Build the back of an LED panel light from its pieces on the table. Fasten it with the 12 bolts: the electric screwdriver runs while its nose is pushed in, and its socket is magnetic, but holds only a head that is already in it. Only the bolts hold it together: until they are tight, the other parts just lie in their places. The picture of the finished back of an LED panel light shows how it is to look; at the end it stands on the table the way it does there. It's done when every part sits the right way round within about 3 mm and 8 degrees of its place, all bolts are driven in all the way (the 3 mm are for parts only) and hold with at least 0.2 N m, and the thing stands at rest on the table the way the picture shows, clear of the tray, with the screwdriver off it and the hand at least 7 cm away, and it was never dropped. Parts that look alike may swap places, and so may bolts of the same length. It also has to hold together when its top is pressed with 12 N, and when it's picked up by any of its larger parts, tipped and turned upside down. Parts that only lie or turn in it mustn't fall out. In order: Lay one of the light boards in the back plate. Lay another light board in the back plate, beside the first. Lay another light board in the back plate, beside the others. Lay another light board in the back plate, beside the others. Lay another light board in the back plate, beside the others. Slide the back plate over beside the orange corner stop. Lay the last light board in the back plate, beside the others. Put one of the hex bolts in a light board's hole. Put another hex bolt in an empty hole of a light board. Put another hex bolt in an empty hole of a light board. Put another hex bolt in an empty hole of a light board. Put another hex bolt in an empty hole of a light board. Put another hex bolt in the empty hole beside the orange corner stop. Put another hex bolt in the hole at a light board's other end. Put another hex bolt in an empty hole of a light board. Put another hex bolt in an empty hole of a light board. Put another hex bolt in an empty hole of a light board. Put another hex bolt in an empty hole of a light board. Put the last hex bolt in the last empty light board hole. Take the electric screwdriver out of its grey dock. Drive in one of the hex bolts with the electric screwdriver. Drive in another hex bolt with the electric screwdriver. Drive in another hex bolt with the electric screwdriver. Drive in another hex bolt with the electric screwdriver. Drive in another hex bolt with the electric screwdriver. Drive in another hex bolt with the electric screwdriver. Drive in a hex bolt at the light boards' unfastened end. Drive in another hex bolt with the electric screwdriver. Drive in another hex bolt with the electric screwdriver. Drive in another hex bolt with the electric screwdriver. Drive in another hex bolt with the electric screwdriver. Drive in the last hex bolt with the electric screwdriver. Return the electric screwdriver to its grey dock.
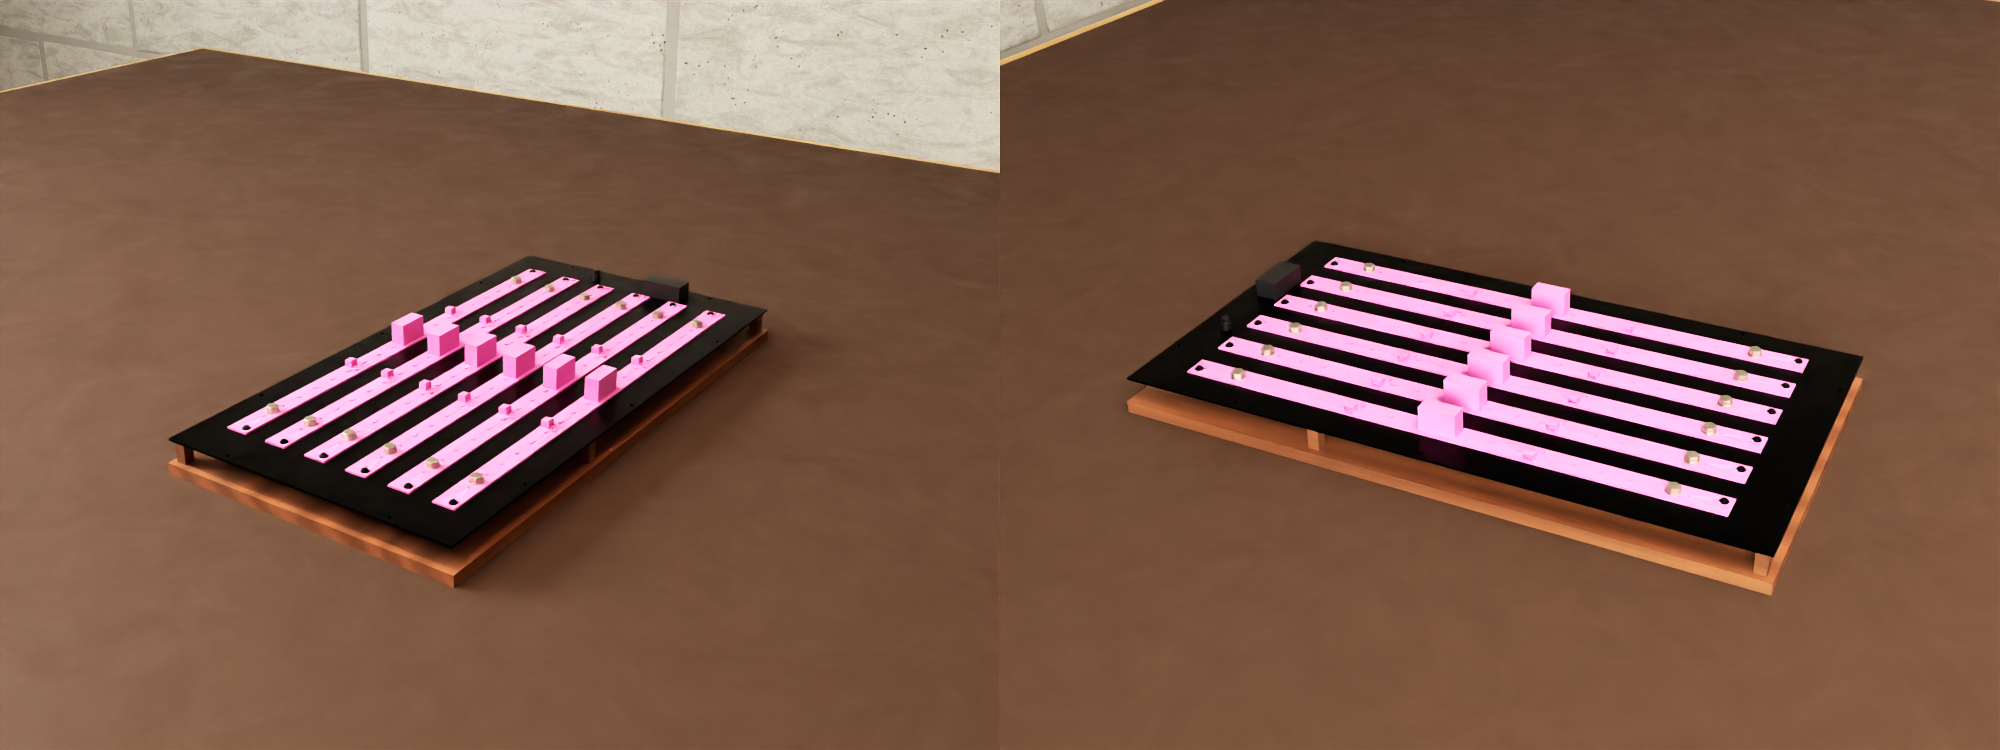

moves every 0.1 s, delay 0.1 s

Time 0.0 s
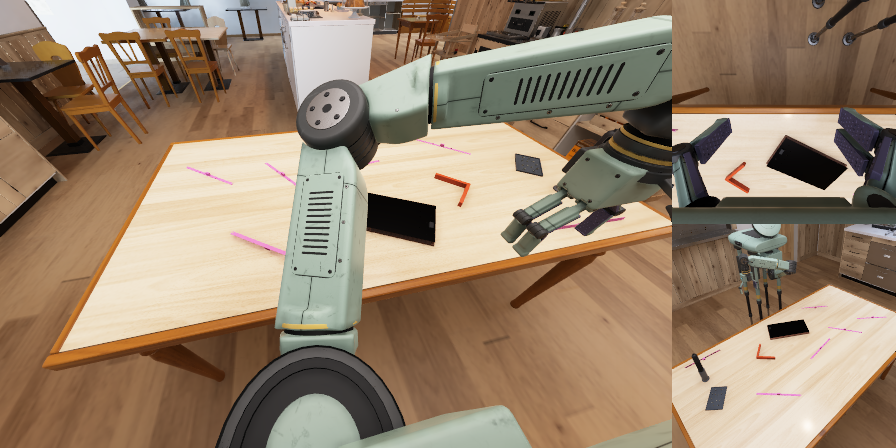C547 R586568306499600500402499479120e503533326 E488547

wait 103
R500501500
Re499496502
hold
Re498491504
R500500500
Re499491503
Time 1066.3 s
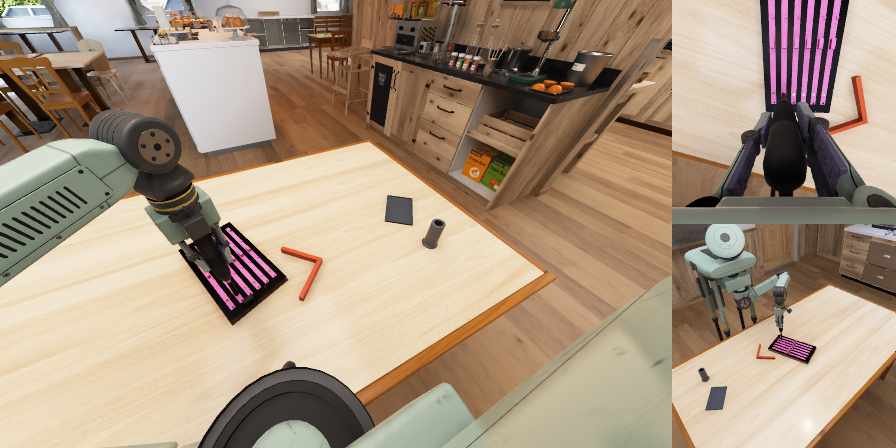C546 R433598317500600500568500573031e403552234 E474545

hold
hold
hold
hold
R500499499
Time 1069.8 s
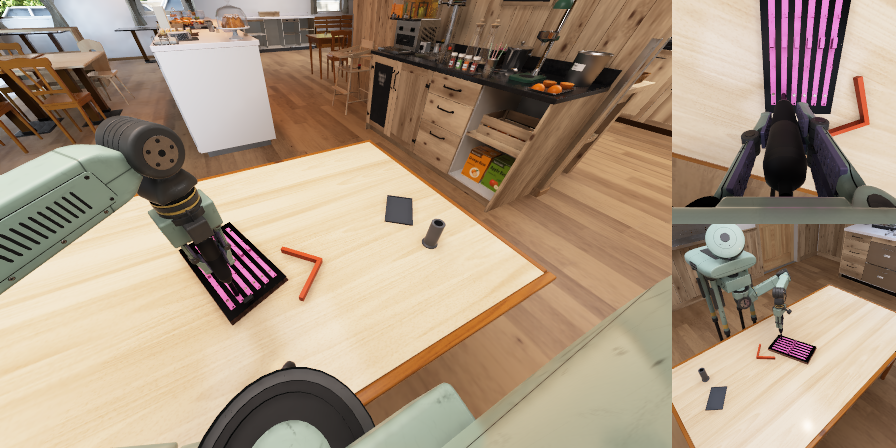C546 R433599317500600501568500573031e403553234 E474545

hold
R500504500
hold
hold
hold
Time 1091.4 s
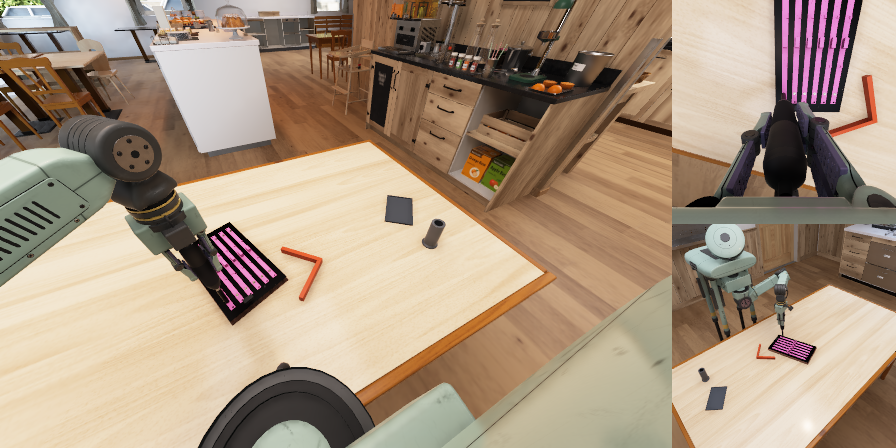C546 R429597312500600501568500573031e403553227 E474545

hold
hold
hold
hold
hold
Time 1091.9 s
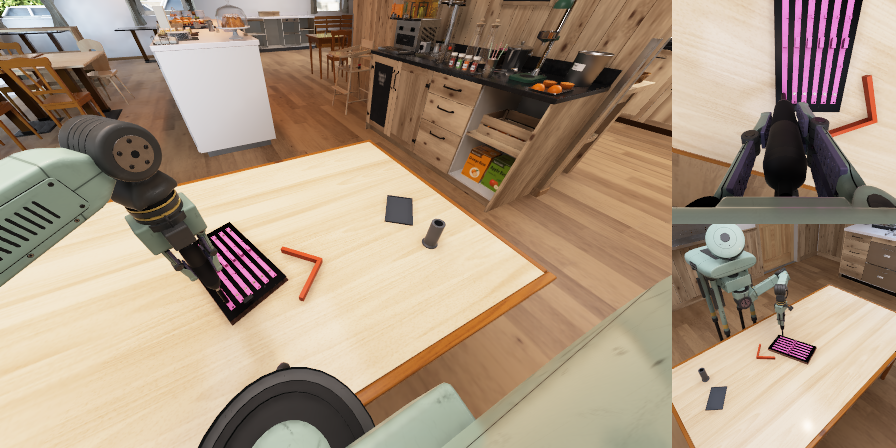C546 R429597312500600501568500573031e403553227 E474545

R500500501
R501500501
R501501501
R501502500
R500504500
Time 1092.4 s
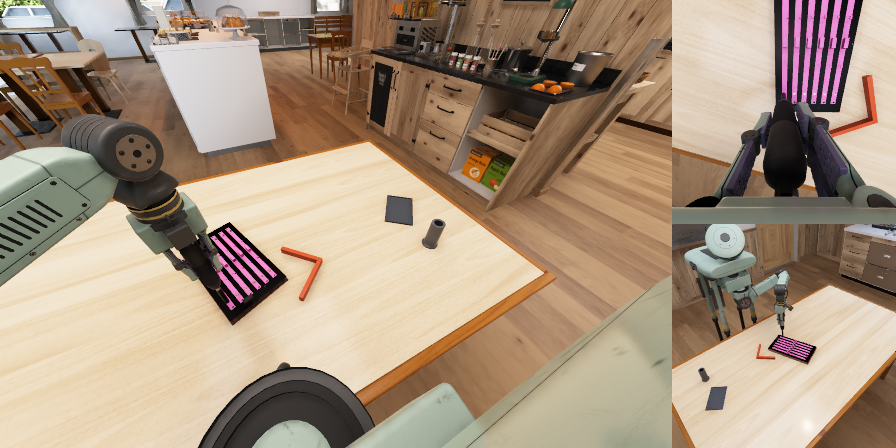C546 R429597312499600500568500573031e403553228 E474545

R500505500
hold
hold
R500503501
hold
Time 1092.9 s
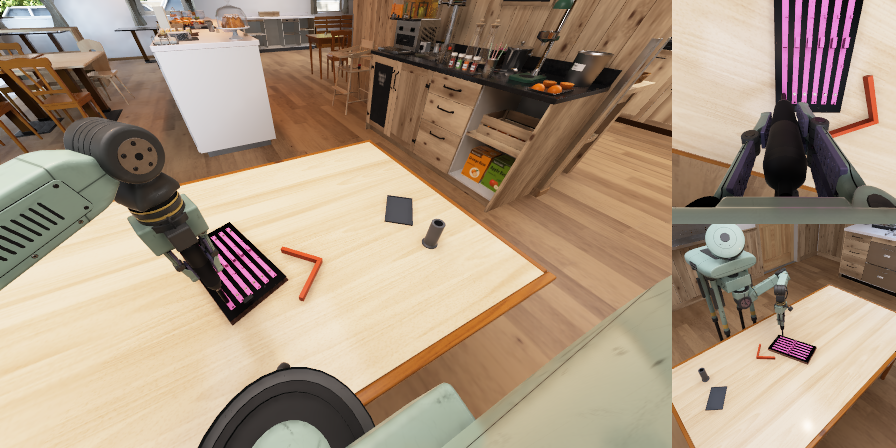C546 R429598312499600501568500573031e403553228 E474545

hold
hold
hold
hold
hold
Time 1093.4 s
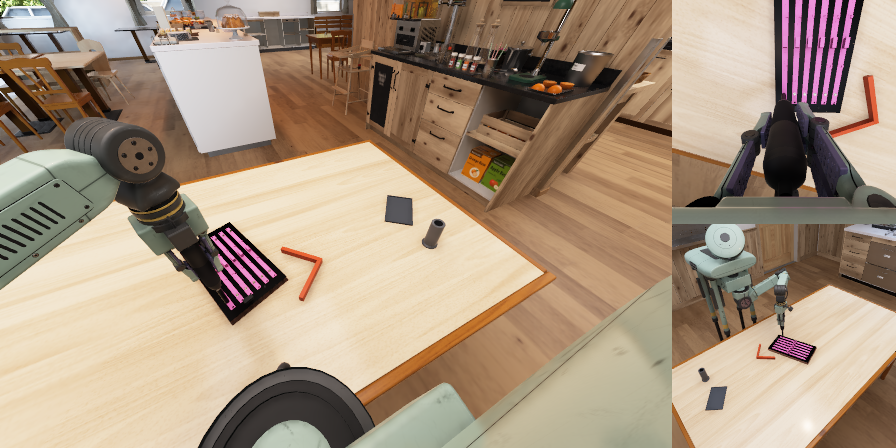C546 R429598313499600500568500573031e403553228 E474545

hold
hold
hold
hold
hold
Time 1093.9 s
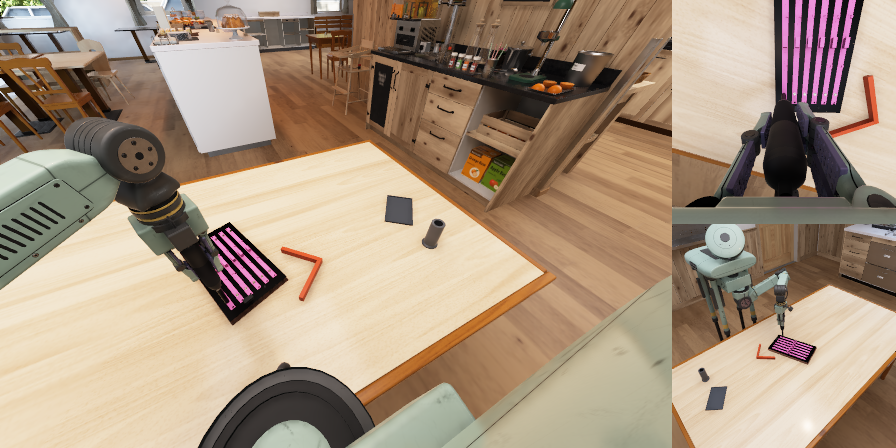C546 R429598313499600500568500573031e403553228 E474545

hold
hold
hold
hold
hold
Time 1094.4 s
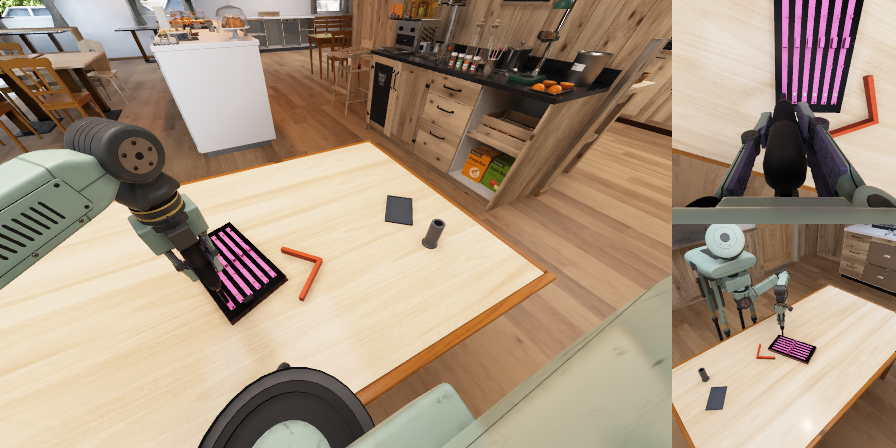C546 R429598313499600500568500573031e403553228 E474545

hold
hold
hold
hold
hold
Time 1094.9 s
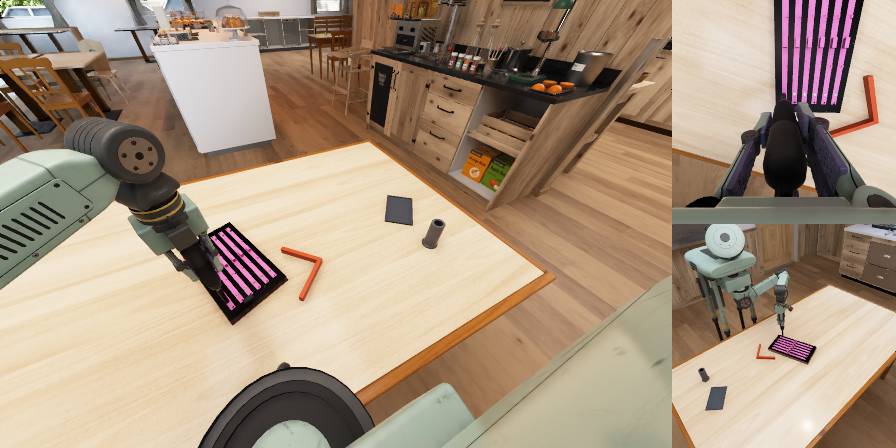C546 R429598313499600500568500573031e403553228 E474545

hold
R500501500
R500498500
R501496500
R503495498
